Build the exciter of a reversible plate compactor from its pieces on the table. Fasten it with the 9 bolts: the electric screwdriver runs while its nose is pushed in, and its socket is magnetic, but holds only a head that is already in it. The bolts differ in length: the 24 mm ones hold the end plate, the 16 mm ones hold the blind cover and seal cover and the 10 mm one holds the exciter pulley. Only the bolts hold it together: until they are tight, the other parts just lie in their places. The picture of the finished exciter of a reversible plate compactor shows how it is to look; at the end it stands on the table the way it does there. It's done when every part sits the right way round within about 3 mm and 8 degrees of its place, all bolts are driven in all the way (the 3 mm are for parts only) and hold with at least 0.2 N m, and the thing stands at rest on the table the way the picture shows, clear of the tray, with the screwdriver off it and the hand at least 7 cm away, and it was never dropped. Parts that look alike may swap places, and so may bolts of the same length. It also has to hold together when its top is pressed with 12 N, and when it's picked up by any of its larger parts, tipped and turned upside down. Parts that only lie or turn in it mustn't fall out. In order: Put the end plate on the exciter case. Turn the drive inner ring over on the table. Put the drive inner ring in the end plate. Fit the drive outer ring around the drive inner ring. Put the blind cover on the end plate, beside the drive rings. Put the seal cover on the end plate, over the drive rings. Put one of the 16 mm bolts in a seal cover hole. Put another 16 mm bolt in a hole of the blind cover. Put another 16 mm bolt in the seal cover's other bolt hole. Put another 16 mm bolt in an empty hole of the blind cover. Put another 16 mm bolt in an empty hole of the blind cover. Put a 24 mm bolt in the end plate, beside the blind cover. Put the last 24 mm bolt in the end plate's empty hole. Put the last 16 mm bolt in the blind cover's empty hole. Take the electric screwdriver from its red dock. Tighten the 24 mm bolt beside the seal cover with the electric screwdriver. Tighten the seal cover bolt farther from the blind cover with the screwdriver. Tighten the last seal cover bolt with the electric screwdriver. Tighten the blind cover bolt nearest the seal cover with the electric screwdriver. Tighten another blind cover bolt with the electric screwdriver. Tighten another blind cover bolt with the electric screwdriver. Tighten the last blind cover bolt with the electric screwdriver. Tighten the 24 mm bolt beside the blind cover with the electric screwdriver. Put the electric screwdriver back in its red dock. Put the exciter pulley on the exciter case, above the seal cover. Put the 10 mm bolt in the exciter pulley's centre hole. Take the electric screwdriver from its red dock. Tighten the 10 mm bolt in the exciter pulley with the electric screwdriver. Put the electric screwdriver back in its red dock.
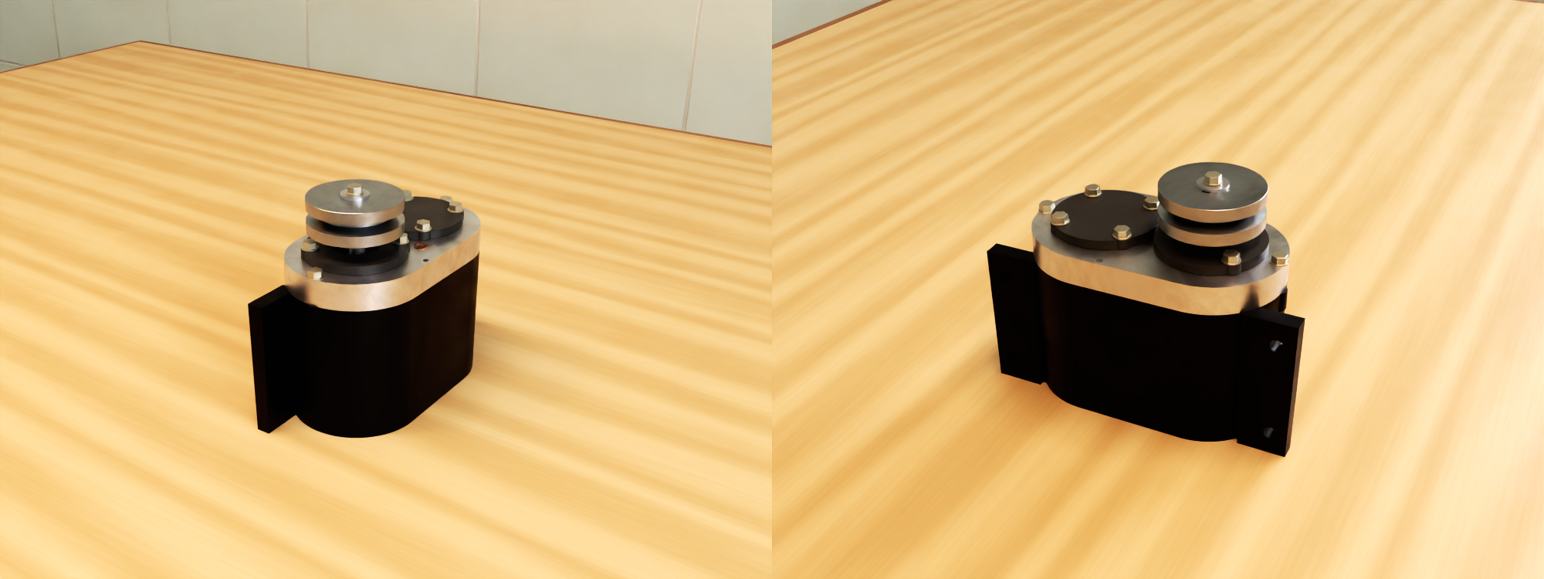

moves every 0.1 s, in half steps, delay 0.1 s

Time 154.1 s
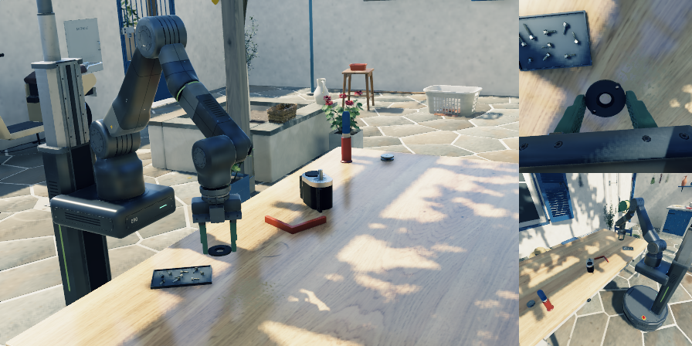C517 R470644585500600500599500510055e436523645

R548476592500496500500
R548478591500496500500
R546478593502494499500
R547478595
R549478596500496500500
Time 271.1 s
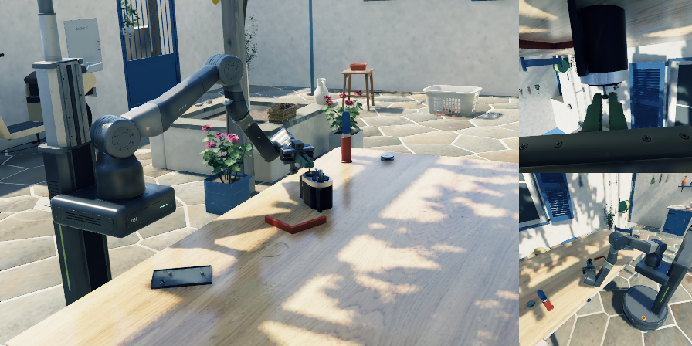C517 R533642734531514406595500532008e465563760

R498506499
R498504501
R500502500500500500514
R499502498500500500504
R499500498
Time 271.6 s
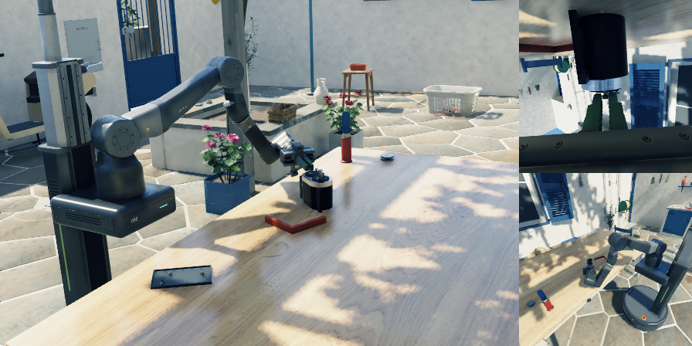C517 R533644734531514406595500532008e466565760

hold
hold
hold
hold
hold
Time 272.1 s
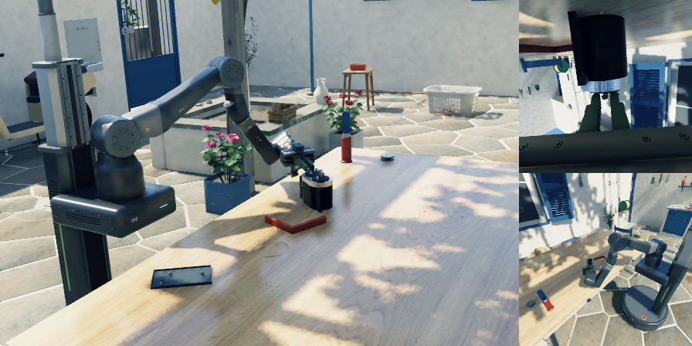C517 R533644734531514406595501532012e466565760

hold
hold
hold
hold
hold
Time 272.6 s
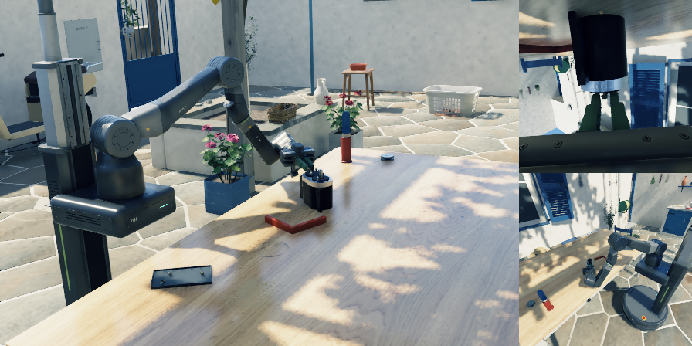C517 R533644734531514406595500532012e466565760

hold
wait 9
R498488501
R496472501
R493456496501500502500
R488450487502502508500
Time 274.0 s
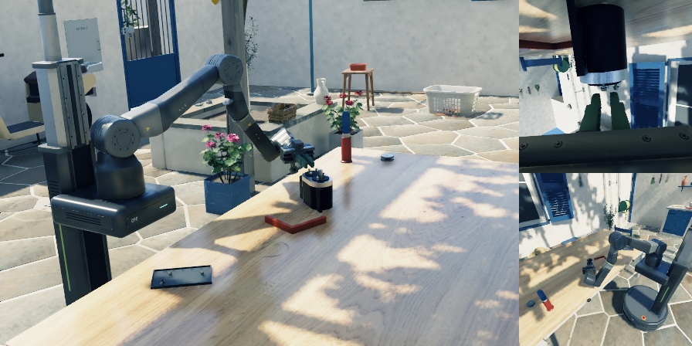C517 R532640734531514406595501532012e465563760

R477458469507504517500
R465474447511504526500
R453488428516506537500
R444496418520508544500
R439502413523508546500
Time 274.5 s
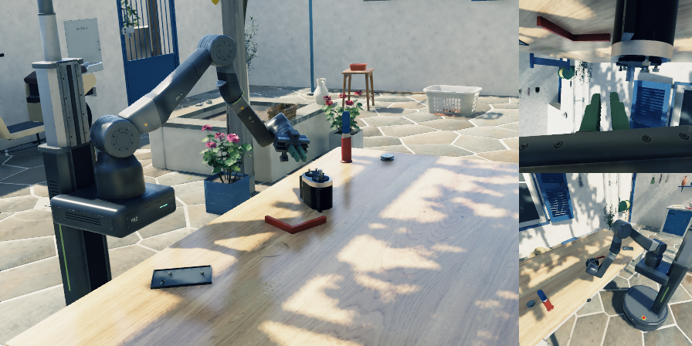C517 R524633721522530407593520529012e461546752

R438504411524506543500
R438504411528504540500
R439506413529504538500
R439506413530506533500
R437508414531506531500
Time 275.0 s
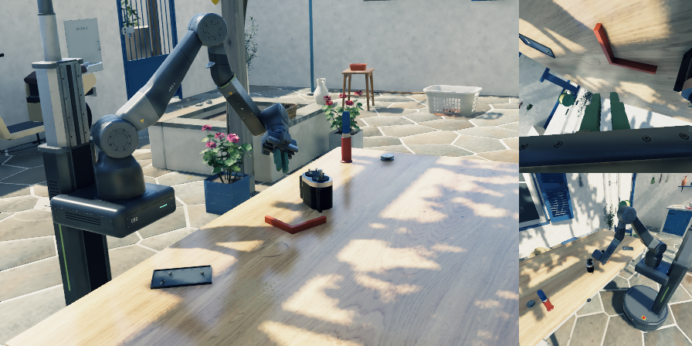C517 R508635697502556417582547534012e456528735

R435510414533504528500
R433512415534506524500
R435510414534506518500
R437510416533506514500
R435512416532506512500
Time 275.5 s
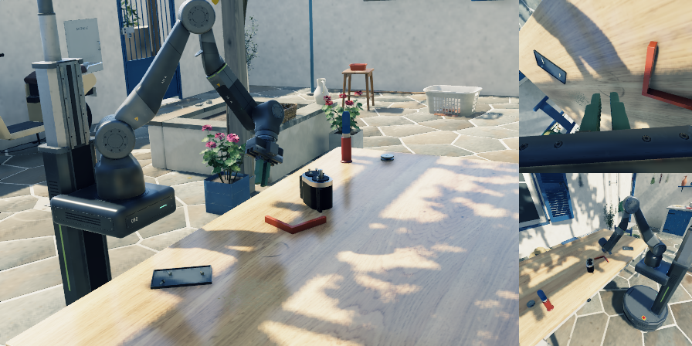C517 R490638674484578439572551546012e450517714

R435514416531506508500
R435512416528508503500
R435510416527508499500
R437512416528508494500
R435514416525508491500
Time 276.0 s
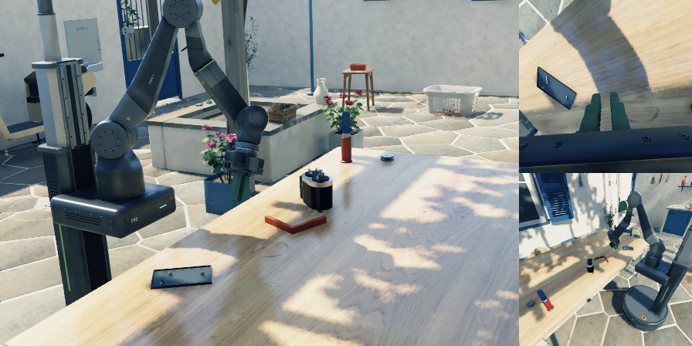C517 R473642651478591464574540554012e444511694

R438516418520508488500
R438516419517508487500
R439518421515508488500
R438520419511508487500
R438522419506508484500
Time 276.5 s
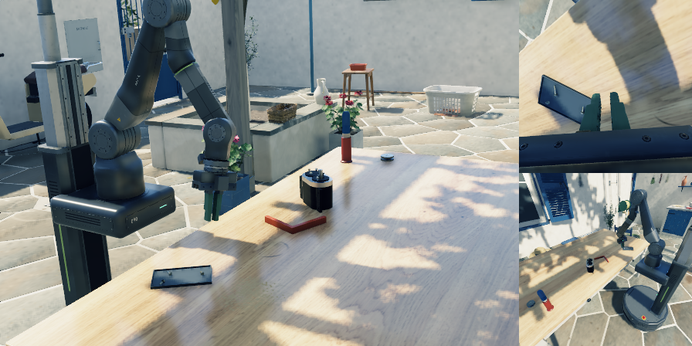C517 R455647627488598484582519554012e434509670

R438524419502508483500
R440522419499506482500
R442518418499506482500
R446518426498506484500
R453520436498504486500
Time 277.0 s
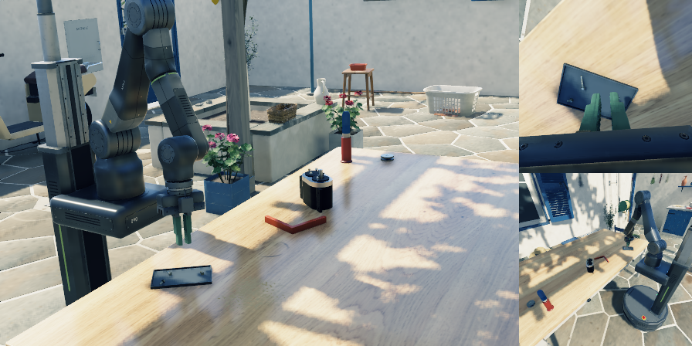C517 R441653607502599486587505549012e427512655

R465530456499504490500
R481544476498502494500
R493546491
R499536498
R501520502
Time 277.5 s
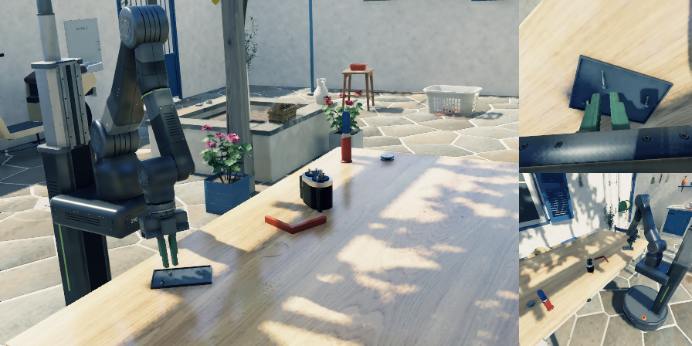C517 R434663598508599485588500547012e425519642

hold
R499498502
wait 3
R499500502
R499508502500502500500
R497514503
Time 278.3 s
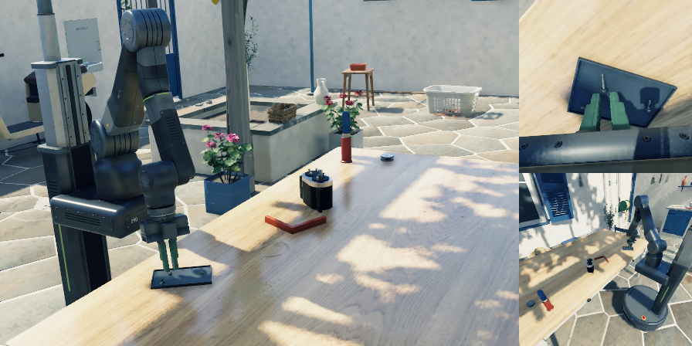C517 R434665598508599485588500547012e426521640

R499516502500502500500
R499514502
hold
hold
hold
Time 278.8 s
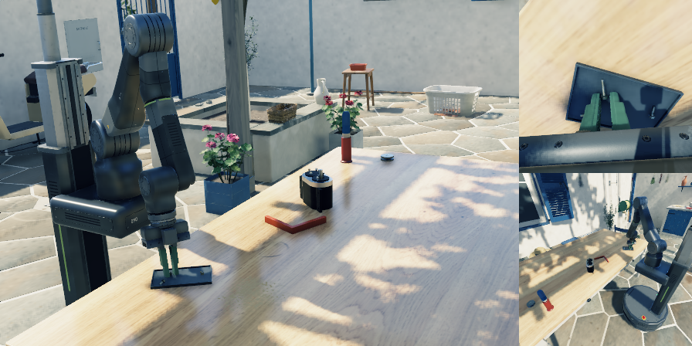C517 R434669598508599485589500546012e428523638

hold
hold
R499500502500500500488
hold
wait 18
R499490502
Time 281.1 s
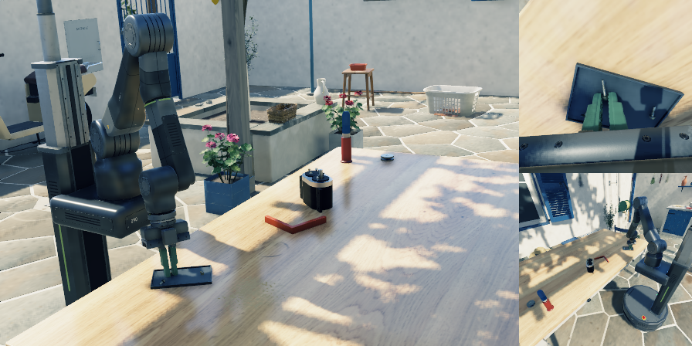C517 R434669598508599485589500546008e428524638

R499476502
R499464504499504498500
R502454508501510498500
R511454516508520498500
R522462527513534496500
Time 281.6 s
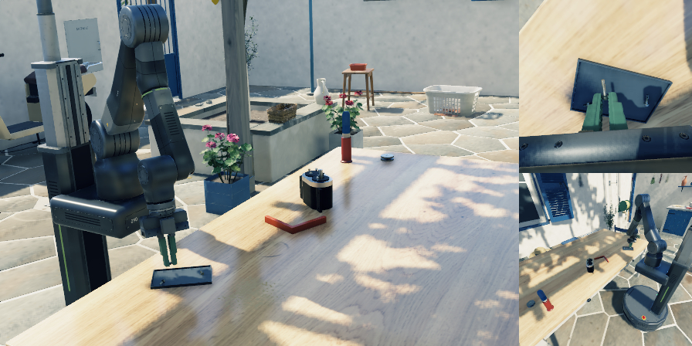C517 R435660599508599486591498541008e425518642

R529472538517548495500
R533480543522556496500
R534486549524560497500
R539486550522560498500
R539486551523560500500
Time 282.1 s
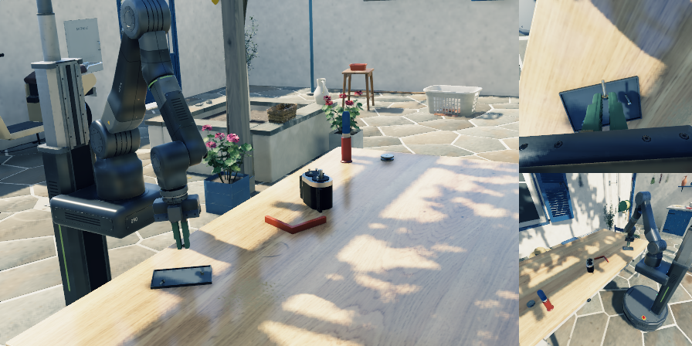C517 R443654610508600500599492492008e425514650

R536486554524560504500
R536488556524560504500
R539488560526560505500
R542486563527560507500
R543484565527558509500
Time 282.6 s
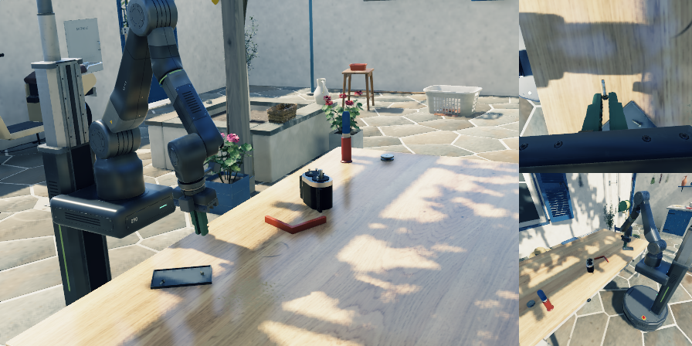C517 R454651625509598517579504439008e428513655

R543484567528556511500
R545486566530556512500
R546486568531556514500
R546482568533554516500
R550480567534552518500
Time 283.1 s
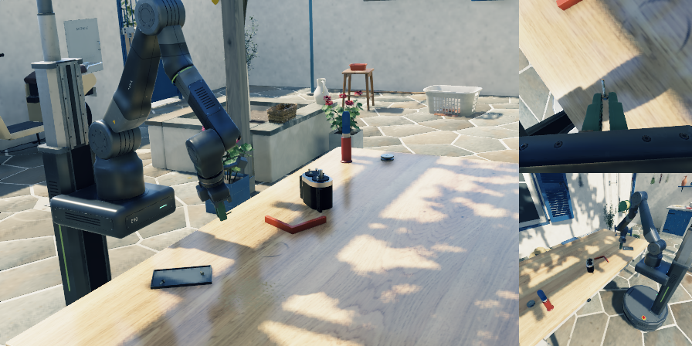C517 R467647643512592538536531412008e433513660

R553480566534552520500
R558480567535550521500
R557478565538548525500
R559478565538546527500
R559478565539542529500
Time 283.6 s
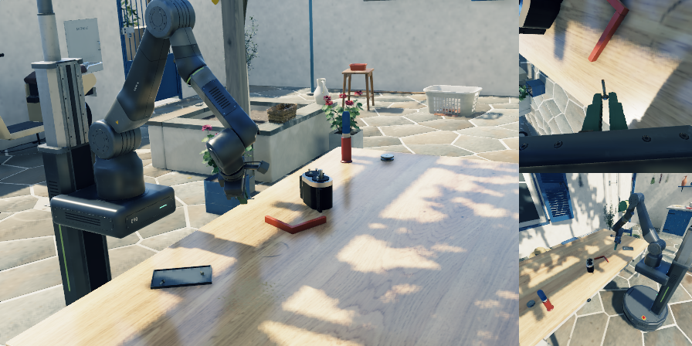C517 R482642660516579559485561423008e439515662

R561478564540540531500
R565478561542538532500
R568480558543536534500
R570480558544532538500
R572478557544530540500
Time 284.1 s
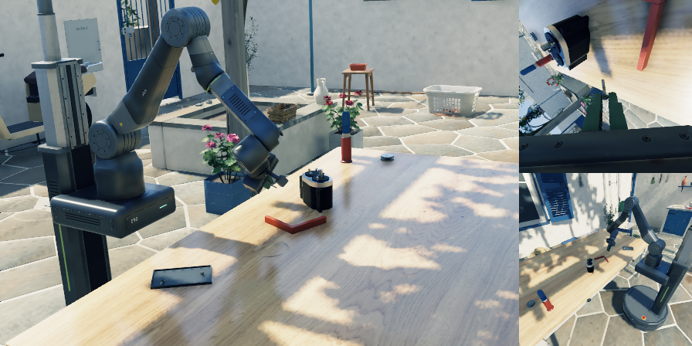C517 R500636677520558579442572462008e448522663

R571478555545526542500
R573478553545520544500
R575480552548516547500
R576482552549514549500
R578482551547510549500
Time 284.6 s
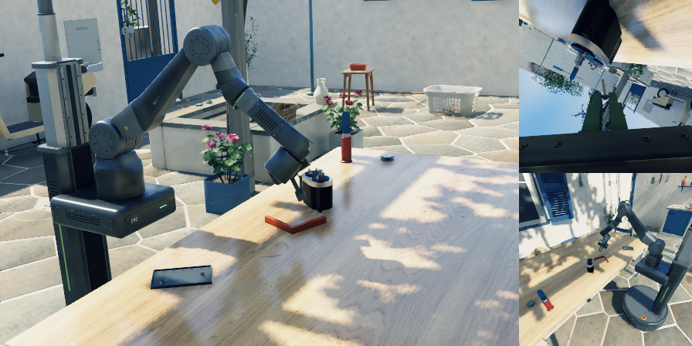C517 R522630693518526595410543505008e464537664

R578484549546504547500
R575488546543502544500
R563498539535500538500
R545512529527498530500
R528528517517500518500
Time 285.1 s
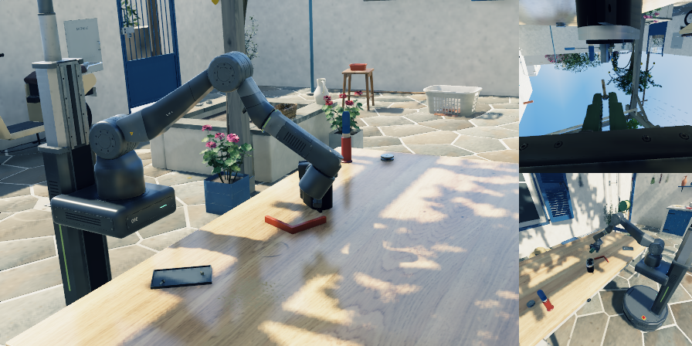C517 R539628704513499599401504514008e475552667

R512542507508500508500
R502542501
R498534501
R498520499500502500500
R498508499
